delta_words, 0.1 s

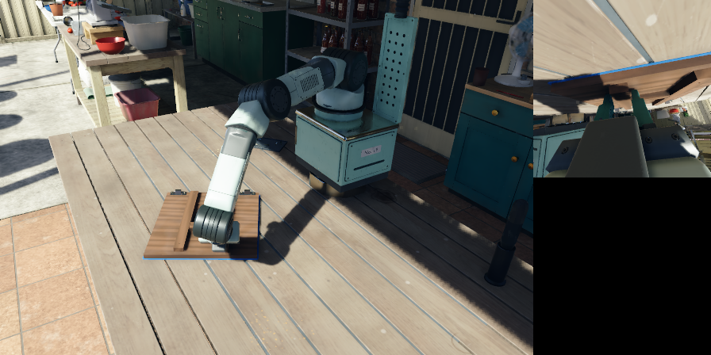R -112 695 900, 0 71 71, -100 0 0, 34. Camera 729, 0 49 87, 100 0 0

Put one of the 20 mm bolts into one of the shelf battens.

R right 1 up 20 away 6 tipaway 0 close 10
